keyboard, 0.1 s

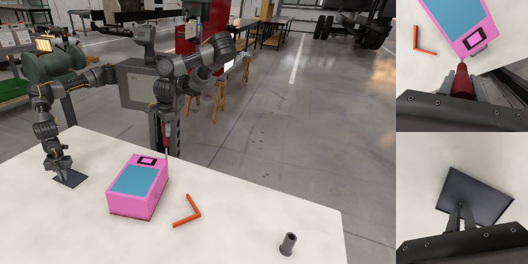R -653 823 841, 0 100 0, 97 0 24, 10. L -126 542 869, -1 100 -1, -51 0 86, 35. Base. Camera 838, 2 53 85, 100 -4 0

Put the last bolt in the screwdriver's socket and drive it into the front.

R> x10 L> x13
